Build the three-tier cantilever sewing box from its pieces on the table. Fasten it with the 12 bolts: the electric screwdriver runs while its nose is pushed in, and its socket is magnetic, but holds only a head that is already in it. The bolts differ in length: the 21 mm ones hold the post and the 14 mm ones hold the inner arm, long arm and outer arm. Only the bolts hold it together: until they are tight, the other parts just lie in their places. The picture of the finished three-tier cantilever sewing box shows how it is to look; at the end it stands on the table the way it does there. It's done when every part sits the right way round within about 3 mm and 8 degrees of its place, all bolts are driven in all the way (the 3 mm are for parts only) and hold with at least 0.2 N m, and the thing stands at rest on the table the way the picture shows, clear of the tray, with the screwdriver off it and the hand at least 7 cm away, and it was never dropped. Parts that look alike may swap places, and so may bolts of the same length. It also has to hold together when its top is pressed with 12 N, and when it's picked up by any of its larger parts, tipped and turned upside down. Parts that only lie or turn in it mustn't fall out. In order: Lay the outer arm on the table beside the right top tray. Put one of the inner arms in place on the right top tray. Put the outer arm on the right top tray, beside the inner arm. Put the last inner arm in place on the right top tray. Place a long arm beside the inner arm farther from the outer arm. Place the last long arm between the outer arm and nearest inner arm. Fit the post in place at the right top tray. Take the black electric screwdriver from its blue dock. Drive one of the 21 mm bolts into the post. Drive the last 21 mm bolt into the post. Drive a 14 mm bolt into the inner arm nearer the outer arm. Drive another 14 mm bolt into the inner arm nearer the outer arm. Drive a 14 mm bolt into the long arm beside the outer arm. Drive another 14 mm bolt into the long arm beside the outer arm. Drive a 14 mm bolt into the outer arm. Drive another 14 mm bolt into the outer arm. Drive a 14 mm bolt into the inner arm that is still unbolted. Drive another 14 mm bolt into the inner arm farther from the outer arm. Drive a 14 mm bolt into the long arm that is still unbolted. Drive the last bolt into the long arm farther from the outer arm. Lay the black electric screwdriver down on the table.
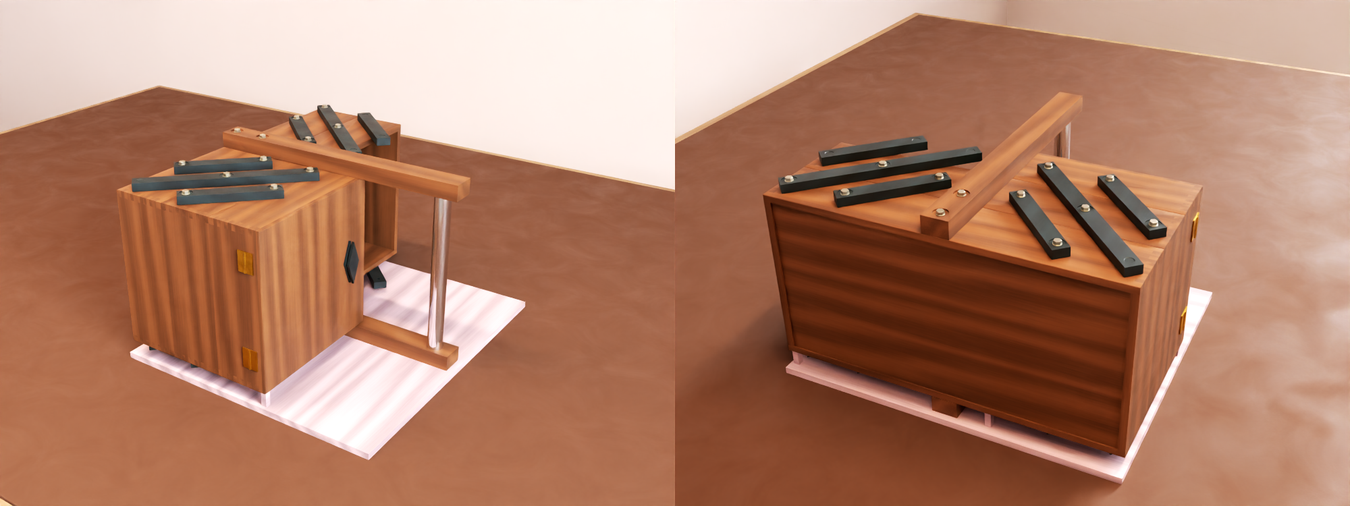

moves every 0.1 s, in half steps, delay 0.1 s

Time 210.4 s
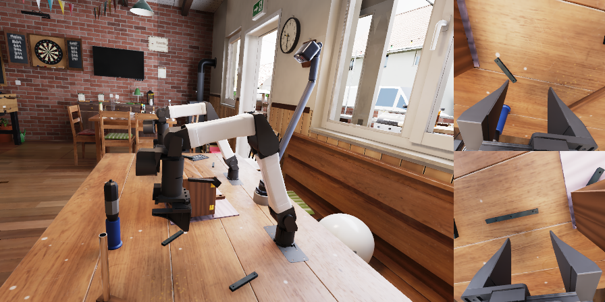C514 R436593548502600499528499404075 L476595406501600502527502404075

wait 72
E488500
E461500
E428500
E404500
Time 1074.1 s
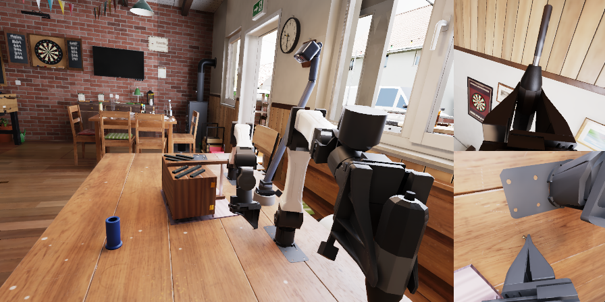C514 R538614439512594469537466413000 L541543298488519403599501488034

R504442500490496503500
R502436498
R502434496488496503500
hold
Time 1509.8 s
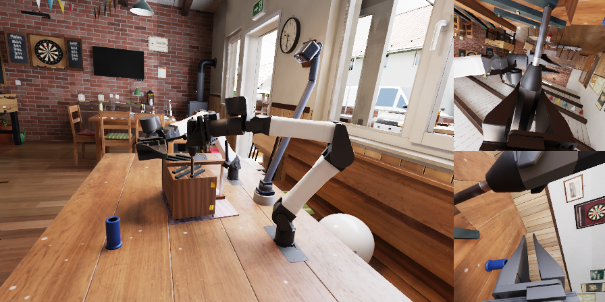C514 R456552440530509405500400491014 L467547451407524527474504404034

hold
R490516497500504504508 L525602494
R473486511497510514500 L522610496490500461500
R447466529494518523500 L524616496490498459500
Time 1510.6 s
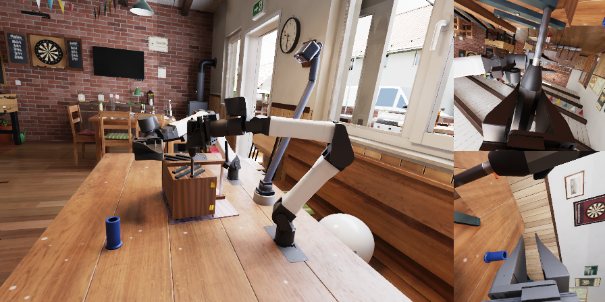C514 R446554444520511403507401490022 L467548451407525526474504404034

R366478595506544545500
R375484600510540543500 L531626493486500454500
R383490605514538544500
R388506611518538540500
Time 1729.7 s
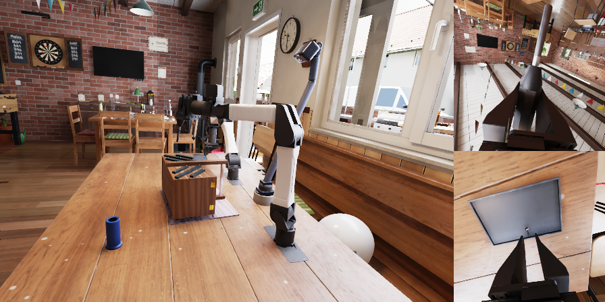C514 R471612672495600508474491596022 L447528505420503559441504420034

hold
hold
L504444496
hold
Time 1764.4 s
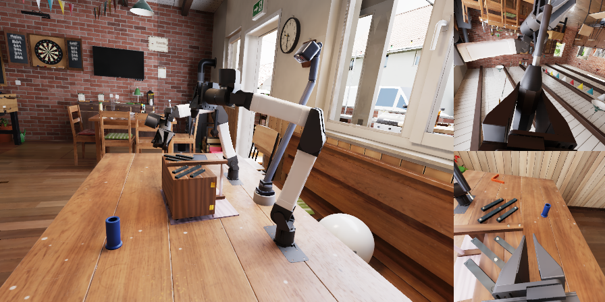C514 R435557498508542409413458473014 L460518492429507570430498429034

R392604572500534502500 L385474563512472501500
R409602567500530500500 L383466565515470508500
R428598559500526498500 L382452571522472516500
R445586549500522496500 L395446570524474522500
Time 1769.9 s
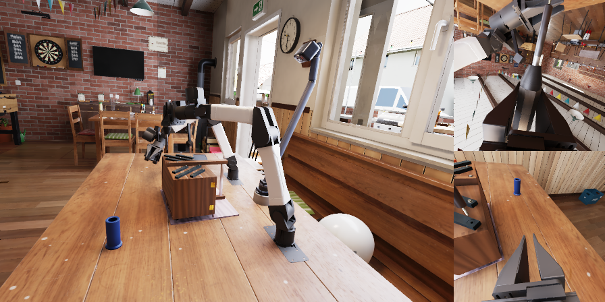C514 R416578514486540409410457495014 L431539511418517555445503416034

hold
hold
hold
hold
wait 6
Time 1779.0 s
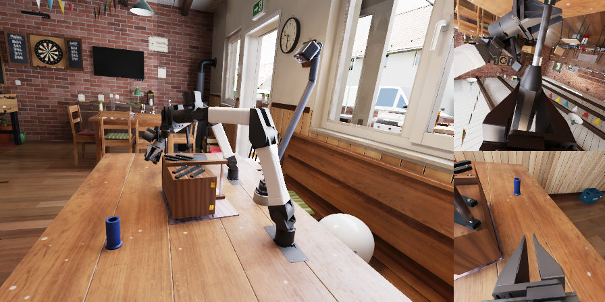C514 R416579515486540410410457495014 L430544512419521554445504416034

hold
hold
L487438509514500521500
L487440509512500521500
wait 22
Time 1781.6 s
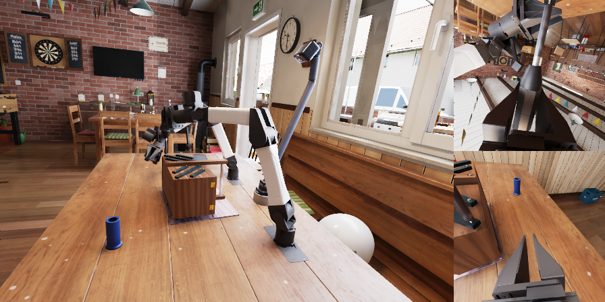C514 R416579515486540410410457495014 L430544512419521554445504416034

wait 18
L489440507512500519500
L493440507515500516500
L495448508513500513500
L495456508511500511500
L493468505509500507500
L493478505508500505500
L491476505505500509500
L487472507505500513500
L487472509507500513500
L487472509511500511500
L487472511
hold
L487470511
L485470509507500513500
L485470509507500515500
hold
L485470511509500513500
L485470511511500511500
L496472504509500507500
L508478497504500500500
L508526497497500490500
L506588499486500477500
L510632497479498466500
L515666491472498457500
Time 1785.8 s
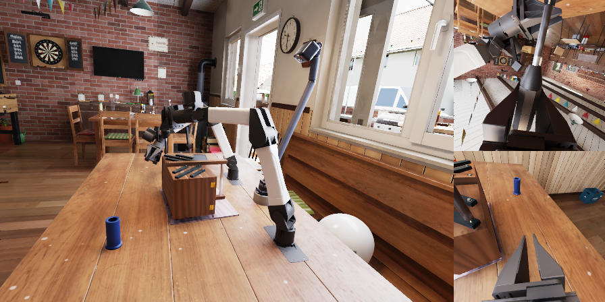C514 R416579515486540410410457495014 L430545513419522554445504416034

L517676490471498453500
L518678486471498453500
L520674486
L520674486
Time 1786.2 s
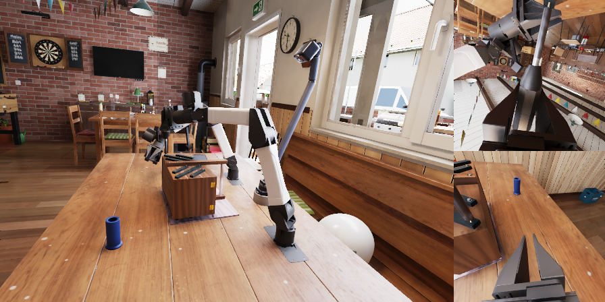C514 R416579515486540410410457495014 L430546513419523554445504416034

hold
L520672486
hold
hold
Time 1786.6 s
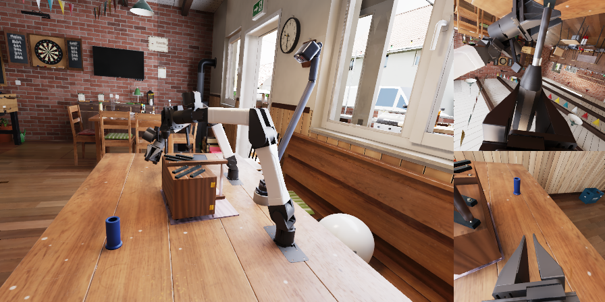C514 R416579515486540410410457495014 L430546513419523554445504416034

hold
L520672486
hold
hold
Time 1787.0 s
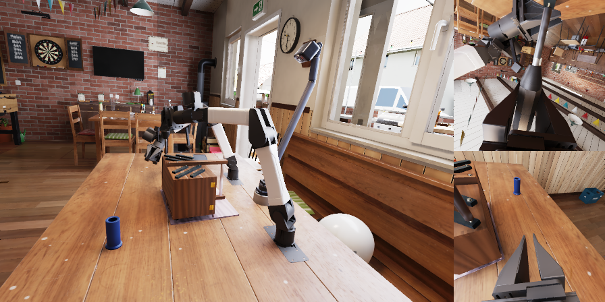C514 R416579515486540410410457495014 L430546513419523554445504416034

hold
hold
hold
hold
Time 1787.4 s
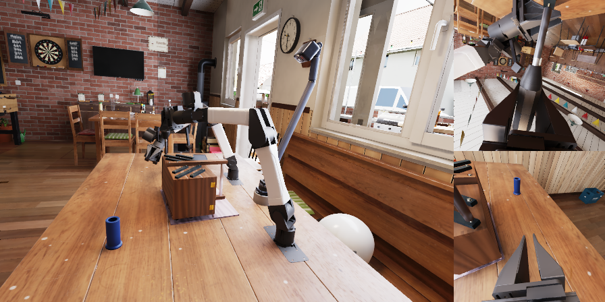C514 R416579515486540410410457495014 L430546513419523554445504416034

L517664488
L517654490474500459500
L515652489476500459500
L517650490
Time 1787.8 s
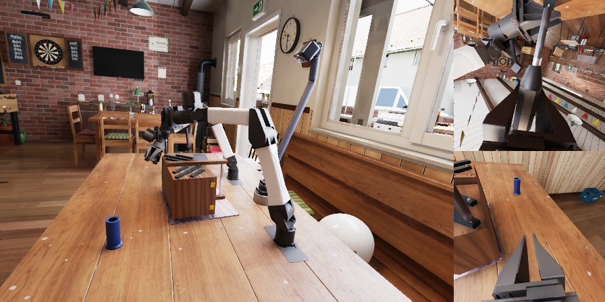C514 R416579515486540410410457495014 L430546513419523554445504416034

hold
hold
hold
hold
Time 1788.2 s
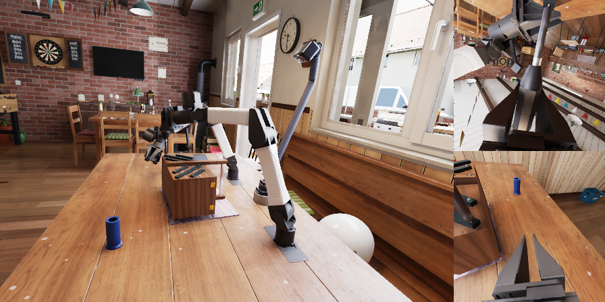C514 R416579515486540410410457495014 L430546513419523554445504416034

hold
hold
hold
hold
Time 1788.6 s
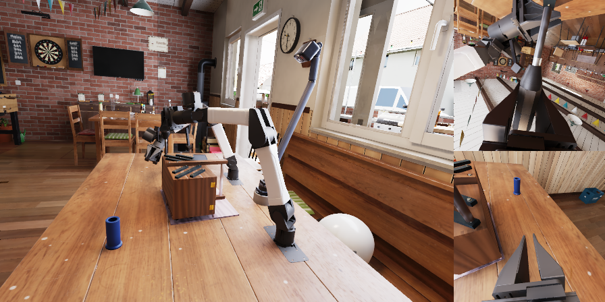C514 R416579515486540410410457495014 L430546513419523554445504416034

hold
hold
hold
hold
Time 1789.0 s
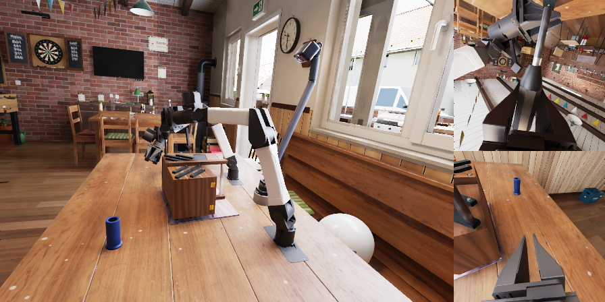C514 R416579515486540410410457495014 L430546513419523554446504416034

R499518508508502505500 L515654489
R512512517518496524500 L512660485474498459500
R527510529534490546500 L512668483474498457500
R540512544548482563500 L516676480472498455500
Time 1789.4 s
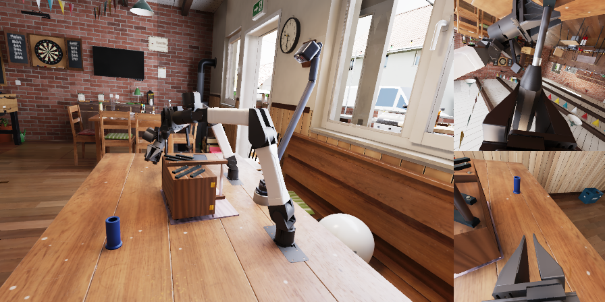C514 R416580515485542411412453493014 L429547513419523554446504416034

R551510557559478576500 L518680480471498453500
R558508568566472581500
R561516576572466582500 L518678480
R564528583575462574500
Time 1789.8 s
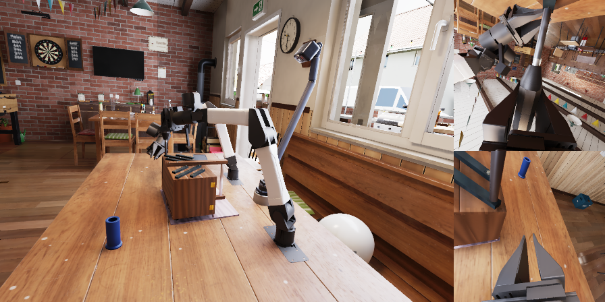C514 R422579522475555420434430472014 L429547512419524554446504416034

R567534591578458566500
R571538598580454560500 L518680480
R576536604581452554500
R578530606581448550500
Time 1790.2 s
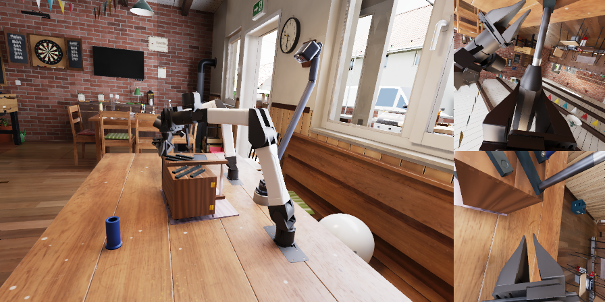C514 R428581532468569435464428441014 L429547512419524554446504416034

R579524610580444546500 L518680480
R579522616580442540500 L518680478469498453500
R580520621581440534500
R582518623582438528500
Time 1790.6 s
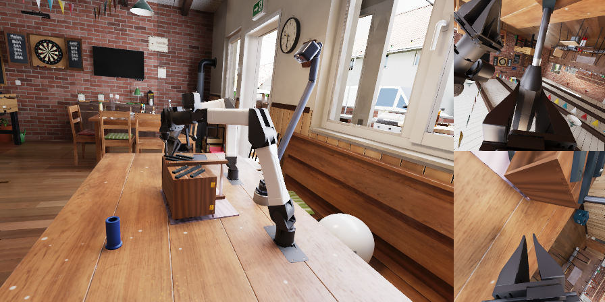C514 R437582544464580452494447415014 L429547512419524553446505416034

R582512621580436524500
R583504619577436518500 L520680480
R579500612573440513500 L520680480469500453500
R574496600563446508500
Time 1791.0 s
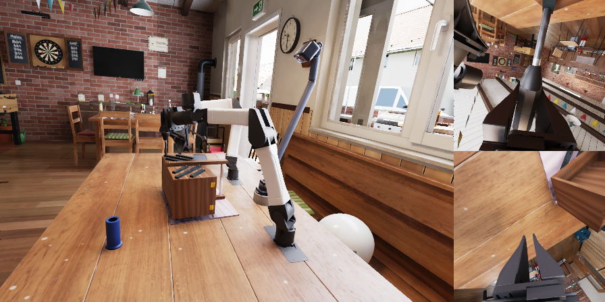C514 R445581558462588470522477405014 L429547512419524553446505416034

R568498585554454503500
R559500568542464498500 L522682480
R549502553532474497500
R540502538523482494500
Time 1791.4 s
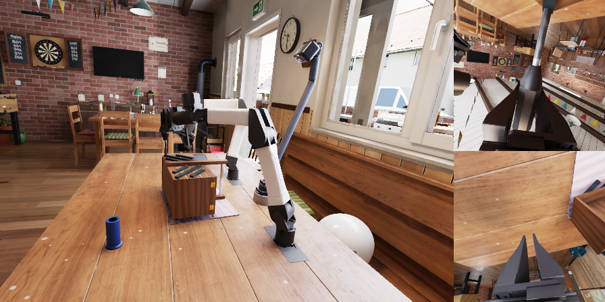C514 R451580567463591482539498408014 L429547512419524553446505416034

R533502527517488496500
hold
L516660483472500459500
L507614491481500472500
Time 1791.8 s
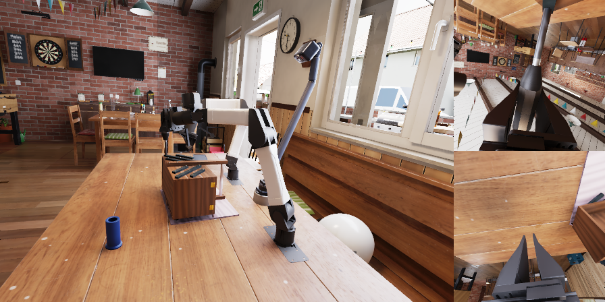C514 R453579569464592485543503410014 L429547512419524553446505416034

L498562496491500485500
L492510501502500500500
L489480505507500507500
L489478505507500509500
hold
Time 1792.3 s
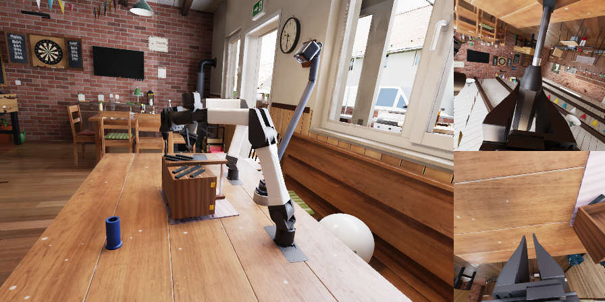C514 R454579569464592486543503410014 L429546512418523553446506416034

hold
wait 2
L489484505
L498418502516500522500
L513312493532500545500
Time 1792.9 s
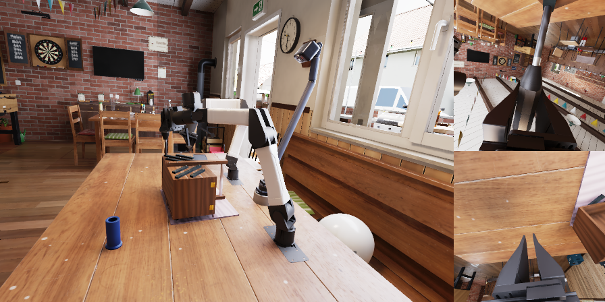C514 R454579569464592486543503410014 L429546512418522553447506416034

L523256488540502560500
L527232487544502567500
L530220485545502569500
L532212483547502571500
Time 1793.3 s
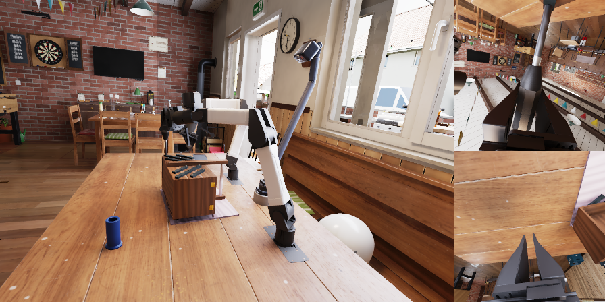C514 R454579569464592486543503410014 L429545512418521553447506416034

L532208483
hold
L532244483540502562500
hold
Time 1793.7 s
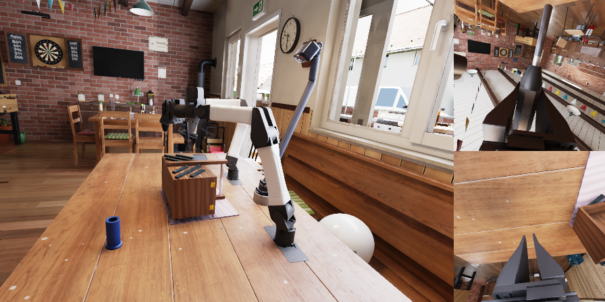C514 R454579569464592486543503410014 L430530512416507555446507416034

L523354488522502536500
L515426495510502519500
L510452497507502513500
L510454497
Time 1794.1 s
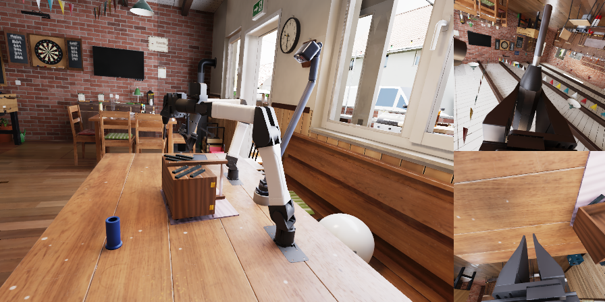C514 R454579569464592486543503410014 L430528512416504555446506416034

L510452497507500513500
hold
hold
hold
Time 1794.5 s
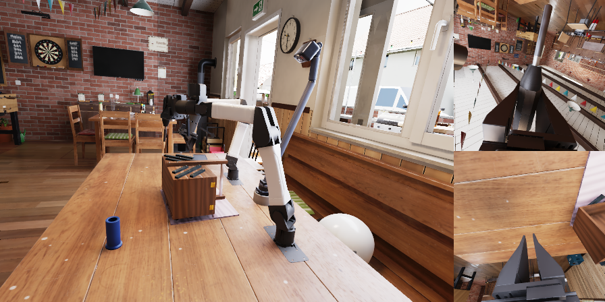C514 R454579569464592486543503410014 L430530512417507555446506416034

hold
hold
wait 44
L503422492510500519500
L497414486506498519500
